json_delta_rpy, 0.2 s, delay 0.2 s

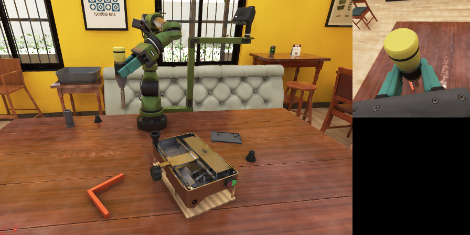R 376 -94 385, 30 -79 -54, -94 -35 -1, 37. Camera 1075 -6 535, -90 12 -42, 13 99 1

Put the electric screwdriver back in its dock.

{"arm": {"position": {"x": -10.0, "y": -41.9, "z": 13.6}, "rotation": {"roll": -0.2, "pitch": -0.2, "yaw": -3.9}, "grip": 0.29}}
